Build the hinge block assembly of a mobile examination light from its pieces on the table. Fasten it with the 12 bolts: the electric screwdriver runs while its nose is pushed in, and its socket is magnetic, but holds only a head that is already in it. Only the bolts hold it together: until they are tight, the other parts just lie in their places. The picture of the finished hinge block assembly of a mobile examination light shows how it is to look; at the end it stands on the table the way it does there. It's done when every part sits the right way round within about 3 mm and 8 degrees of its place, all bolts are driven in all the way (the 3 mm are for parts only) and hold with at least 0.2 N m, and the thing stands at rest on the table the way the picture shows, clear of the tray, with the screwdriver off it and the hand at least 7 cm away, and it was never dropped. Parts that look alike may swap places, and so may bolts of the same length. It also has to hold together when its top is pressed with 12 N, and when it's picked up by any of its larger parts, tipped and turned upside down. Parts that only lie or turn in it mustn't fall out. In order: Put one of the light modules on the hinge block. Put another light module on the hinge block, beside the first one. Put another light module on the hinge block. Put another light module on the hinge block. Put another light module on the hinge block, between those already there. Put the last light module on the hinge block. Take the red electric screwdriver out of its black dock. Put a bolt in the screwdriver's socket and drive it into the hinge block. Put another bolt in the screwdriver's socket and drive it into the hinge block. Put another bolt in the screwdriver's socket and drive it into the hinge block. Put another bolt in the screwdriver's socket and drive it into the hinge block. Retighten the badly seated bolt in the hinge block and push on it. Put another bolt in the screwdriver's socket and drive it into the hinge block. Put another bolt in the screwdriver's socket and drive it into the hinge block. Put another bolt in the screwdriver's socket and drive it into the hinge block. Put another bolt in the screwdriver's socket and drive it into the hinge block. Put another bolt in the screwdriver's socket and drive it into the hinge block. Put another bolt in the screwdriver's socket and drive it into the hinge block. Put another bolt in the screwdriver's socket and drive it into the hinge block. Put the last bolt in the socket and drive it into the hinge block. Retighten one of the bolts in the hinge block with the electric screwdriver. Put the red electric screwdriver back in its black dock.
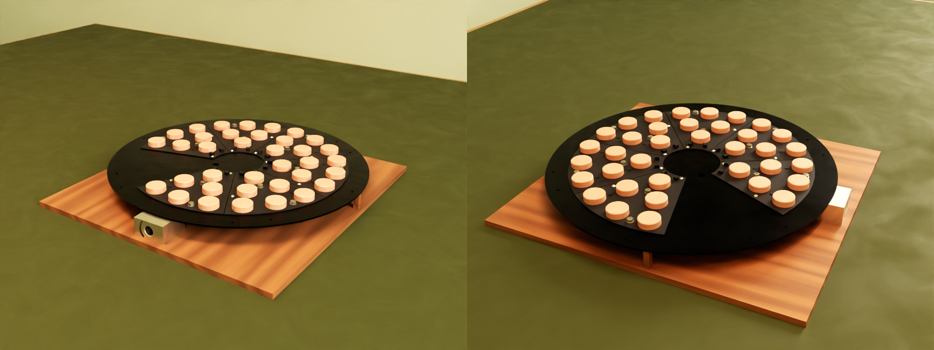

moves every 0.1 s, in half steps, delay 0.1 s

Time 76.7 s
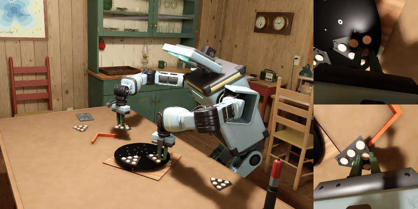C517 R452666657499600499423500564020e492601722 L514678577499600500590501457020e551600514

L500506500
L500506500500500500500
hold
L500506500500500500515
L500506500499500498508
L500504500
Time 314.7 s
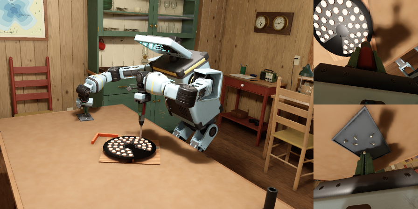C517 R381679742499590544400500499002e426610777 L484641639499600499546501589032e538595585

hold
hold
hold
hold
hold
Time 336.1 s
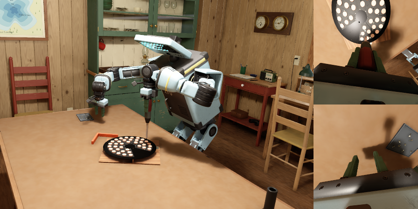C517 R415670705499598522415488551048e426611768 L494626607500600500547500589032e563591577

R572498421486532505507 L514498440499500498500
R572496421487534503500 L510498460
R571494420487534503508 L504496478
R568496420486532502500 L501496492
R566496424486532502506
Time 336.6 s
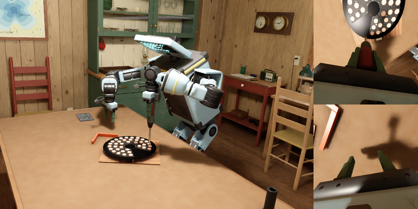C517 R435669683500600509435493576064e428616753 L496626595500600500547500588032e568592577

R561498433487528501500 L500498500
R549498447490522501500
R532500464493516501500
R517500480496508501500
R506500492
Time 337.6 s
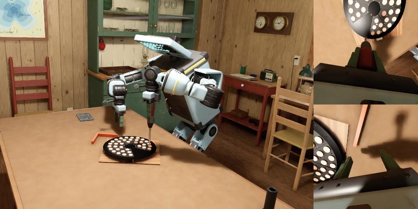C517 R448668667500600499453500588072e431619742 L496626595500600500547500588032e568592577

hold
hold
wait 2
B500503500
B500507500
B500512500
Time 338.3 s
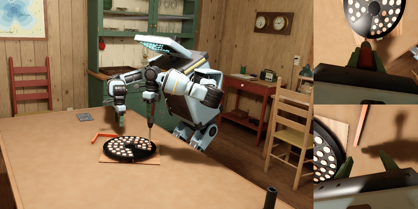C517 R448668667500600499453501588072e432619741 L497626595500600500547500588032e569592575

B500517500
B500522500
B501526500
B501529500
B500531500
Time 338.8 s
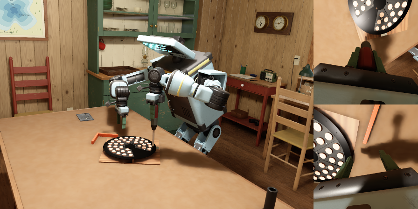C517 R454668657500600499453500588072e439619731 L503626585500600500547500588032e575592565

L500498500 B500534500
B500535501
B500536501
B501536500
B501536500
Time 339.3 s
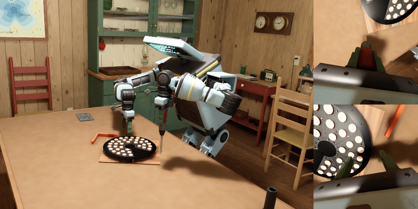C517 R465668640500600499453500588072e449619714 L513626568500600500546500589032e585592548

B500535500
B500533500
B501531500
B501528500
B500524500
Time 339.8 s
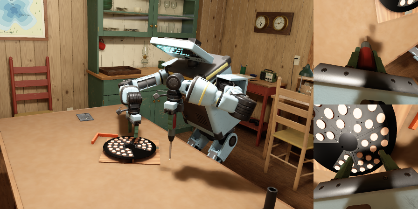C517 R474668624500600500453500588072e458619699 L523626552500600500546500589032e595592533

B500520500
B500516500
B500512500
B500507500
hold
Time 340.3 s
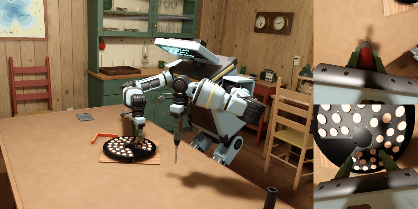C517 R479668616500600500453500588072e462619692 L528626544500600500546500589032e599592526

hold
hold
hold
hold
hold
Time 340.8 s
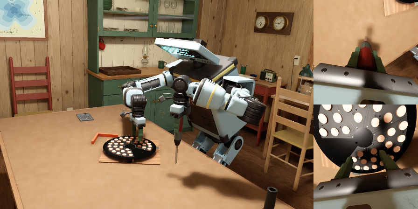C517 R479668616500600500453500588072e462619692 L527626544500600500546500589032e599592526

hold
hold
hold
hold
hold
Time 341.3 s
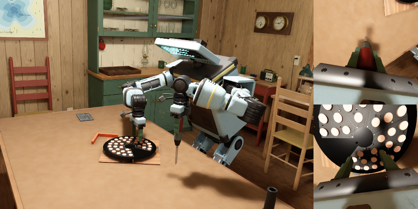C517 R479668616500600500453500588072e462619692 L528626544500600500546500589032e599592526

hold
hold
hold
hold
hold
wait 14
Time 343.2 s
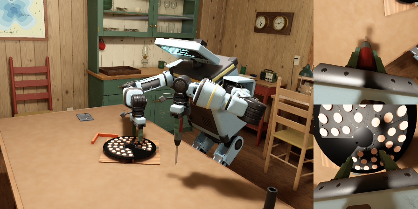C517 R479668616500600499453500588072e462619692 L528626544500600500546500589032e599592526

hold
hold
hold
hold
hold
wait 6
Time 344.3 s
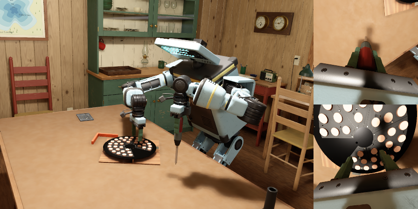C517 R479668616500600499453500588072e462619692 L528626544500600500546500589032e599592526

hold
hold
hold
hold
hold
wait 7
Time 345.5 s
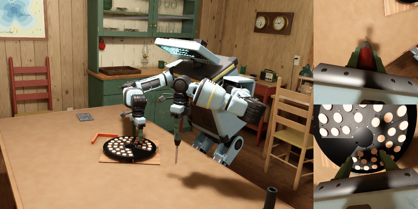C517 R479668616500600499453500588072e462619692 L528626544500600500546500589032e599592526

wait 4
R500502500
R501508502
R501510502
R500510503
R498512501
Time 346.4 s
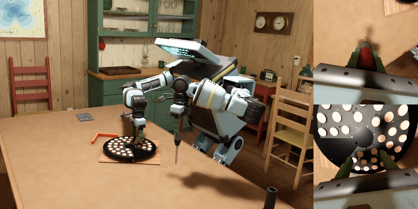C517 R479670617500600499453500588072e463620692 L528626544500600500546500589032e599592526

R498512501
R501510502
R501510502
R498512501
R498512501
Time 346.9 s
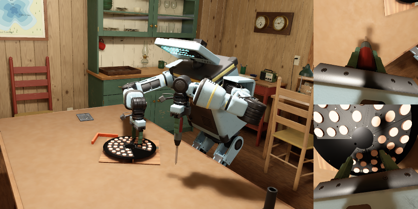C517 R479673617500600499453500588072e463621693 L528626544500600500546500589032e599592526

R501512502
R501510502
R500510500
R500512500
R500510500
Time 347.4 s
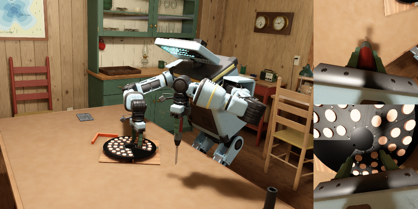C517 R479676617500600500453500588072e463623693 L528626544500600500546500589032e599592526

R500508500
R500508500
R501508502
R501506502
R500504500
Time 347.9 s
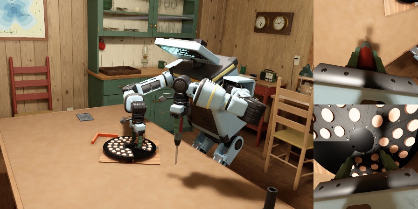C517 R479679617500600499453500588072e464624693 L528626544500600500546500589032e599592526

R500502500
hold
hold
hold
hold
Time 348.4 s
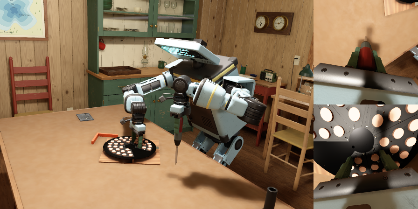C517 R479679617500600500453500588072e464624693 L528626544500600500546500589032e599592526

hold
hold
R500500500500500500491
hold
hold
hold
hold
R500500500500500500506
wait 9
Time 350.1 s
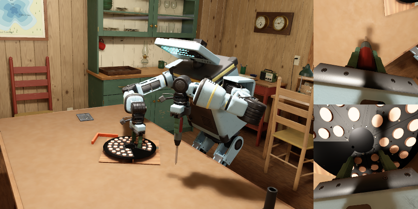C517 R479679617500600500453500588067e464624693 L528626544500600500546500589032e599592526

hold
hold
hold
hold
hold
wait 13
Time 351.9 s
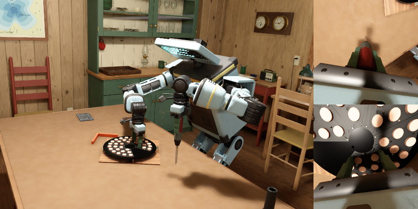C517 R479679617500600500453500588067e464624693 L528626544500600500546500589032e599592526

hold
hold
hold
hold
hold
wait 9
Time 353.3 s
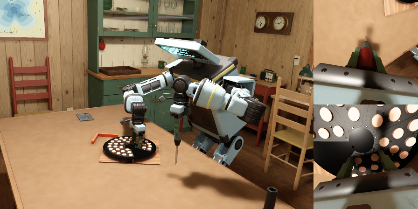C517 R479679617500600500453500588067e464624693 L528626544500600500546500589032e599592526

hold
hold
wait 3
R500500500500500500490
hold
hold
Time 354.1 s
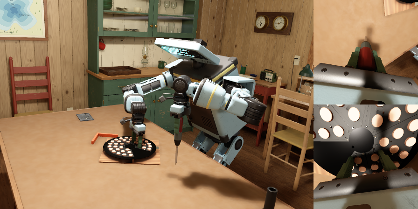C517 R479679617500600500453500588067e464624693 L528626544500600500546500589032e599592526

hold
hold
hold
hold
hold
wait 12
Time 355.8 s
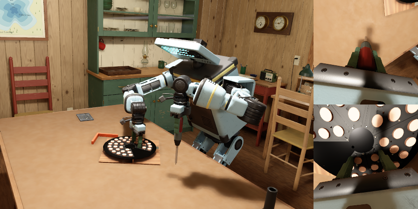C517 R479679617500600500453500588067e464624693 L528626544500600500546500589032e599592526

hold
hold
hold
hold
hold
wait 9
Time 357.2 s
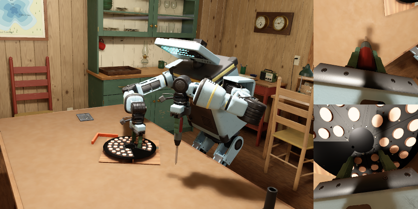C517 R479679617500600500453500588067e464624693 L528626544500600500546500589032e599592526

hold
hold
hold
hold
hold
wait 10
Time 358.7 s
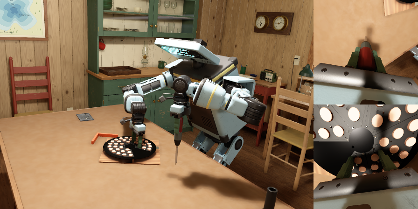C517 R479679617500600500453500588067e464624693 L528626544500600500546500589032e599592526

hold
hold
hold
hold
hold
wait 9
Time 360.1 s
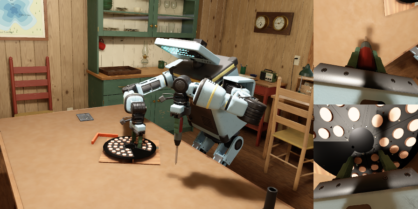C517 R479679617500600500453500588067e464624693 L528626544500600500546500589032e599592526

hold
hold
hold
hold
hold
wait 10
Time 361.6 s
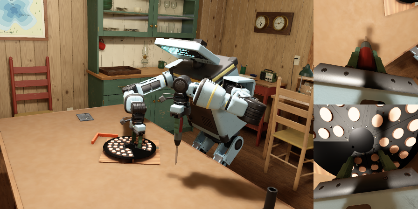C517 R479679617500600500453500588067e464624693 L528626544500600500546500589032e599592526

hold
hold
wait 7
R500500500500500500514
R500500500500500500506
hold
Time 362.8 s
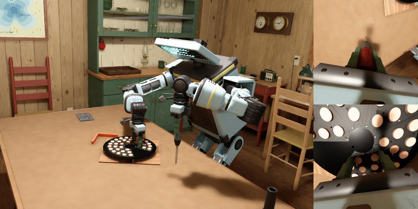C517 R479679617500600500453500588079e464624693 L528626544500600500546500589032e599592526

R500496500
R500492500
R500484500
R501478502
R500478500
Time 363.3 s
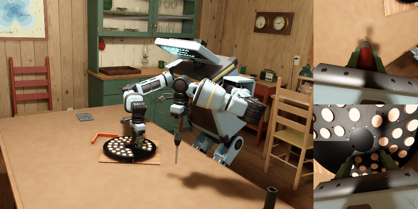C517 R479677617500600500453500588073e463622693 L528626544500600500546500589032e599592526

R500484500
R502490499 L498496507500498500500
R500492500 L492490518501496502500
R500488500499498498500 L485482537503490503500
R502484499497496497495 L478476557503484503500
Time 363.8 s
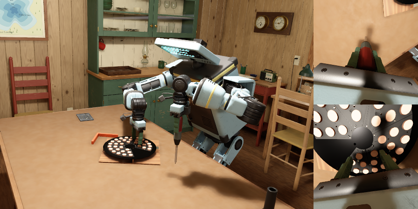C517 R479673617500600500453500588073e463621693 L526625547500600500544500590032e597591526

R506480498493488492500 L471470576504482505500
R510480496488476489489 L467464590505478506500
R513484494481464485500 L464464595508476506500
R518490493473452481492 L462464597507476505500e436472521
R520492493467446481500e496518544 L462464597507476505500
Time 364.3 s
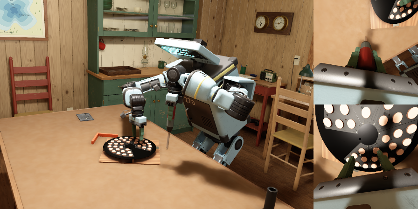C517 R482668616511599489435516574054e462621699 L518617570495600505525497597032e581586530

R522494492463446482492 L461464595508476506500e434468528
R523500493460446485500 L464470593508476503500
R519484489454448487493 L463456591508476506500
R523496493454448490500 L469476580508480503500
R522494492451450492492 L473494563507484502500
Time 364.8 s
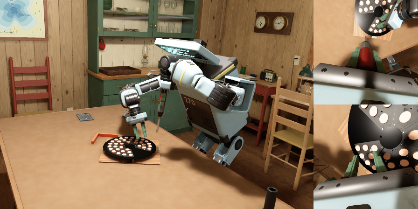C517 R488666613537587466413545522038e463629710 L508608596489599510503491599032e564579540

R519492491448454495500 L483510541504490502500
R519492491445458495492 L488520523501494502500
R520492493443460499500 L494520511
R520492493440462502493 L498516504
R520490493439466503500 L500510500
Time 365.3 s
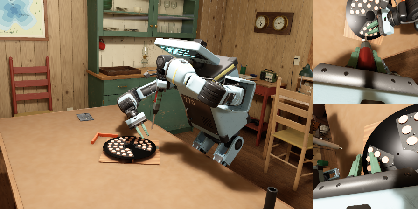C517 R493664611557562447418542461015e468640717 L504612604487599511496488599032e559580542

R520488493437470504495 L500502500
R519490494441476506500
R514492495447480506500
R510494496460486506500
R506496498473492502500
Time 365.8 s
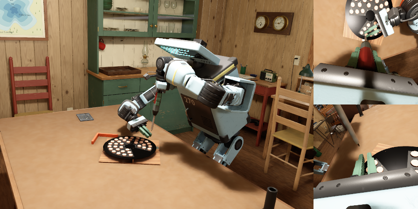C517 R498661609569534436430508429009e477651720 L504613604487599511496488599032e559581542

R504498499486496502500
R503500500496500501503
R500500500500500500503
R500500500500500500496
hold
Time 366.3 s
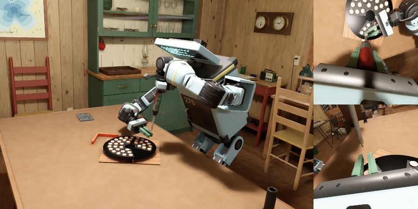C517 R498661609570529435432500427007e478653720 L504613604487599511496488599032e559581542

hold
hold
hold
hold
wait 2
B500498500
